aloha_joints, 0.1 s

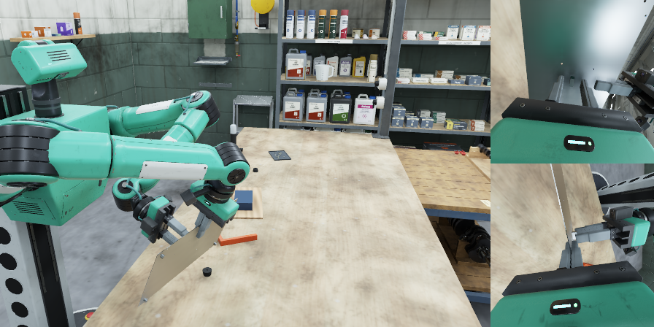R joints 120 34 -124 87 -42 89 148, 573 -201 246, -40 14 -91, -86 29 43, 1. L joints 105 -6 -111 111 31 -82 25, 532 -187 199, 86 -29 -42, 40 -14 91, 34. Torso joints 556. Base. Camera 850 -977 720, -19 92 -35, 98 21 0
[1.837, -0.106, -1.946, 1.931, 0.537, -1.437, 0.443, 0.31, 2.091, 0.589, -2.165, 1.513, -0.739, 1.558, 2.589, 0.01, 0.556, 0.000, 0.000, 0.000]

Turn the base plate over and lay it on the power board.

[1.832, -0.105, -1.950, 1.921, 0.532, -1.429, 0.440, 0.31, 2.091, 0.588, -2.164, 1.510, -0.735, 1.563, 2.588, 0.00, 0.556, 0.000, 0.000, 0.000]
